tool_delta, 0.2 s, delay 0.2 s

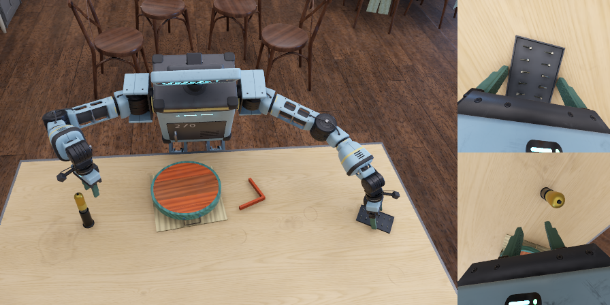R -492 1248 1008, 0 100 1, -77 -1 64, 44. L 685 1479 1069, 30 94 -15, -45 0 -89, 100. Base. Camera 1495, 2 71 70, 100 -3 0

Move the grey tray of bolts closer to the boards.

L502500495500500500485 B500500500
